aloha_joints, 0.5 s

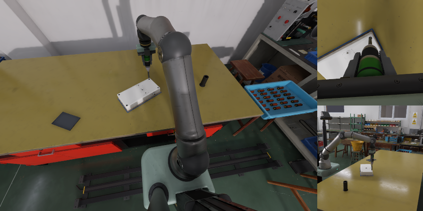R joints -8 39 3 65 -2 77 6, 657 111 198, 0 0 -100, 10 -100 0, 37. Torso joints 404. Base. Camera 3 139 643, 55 -9 -83, -16 -99 0
[-0.148, 0.674, 0.055, 1.128, -0.036, 1.337, 0.101, 0.33, 0.404, 0.000, 0.000, 0.000]

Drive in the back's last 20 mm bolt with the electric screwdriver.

[-0.148, 0.675, 0.055, 1.148, -0.036, 1.317, 0.102, 0.01, 0.404, 0.000, 0.000, 0.000]
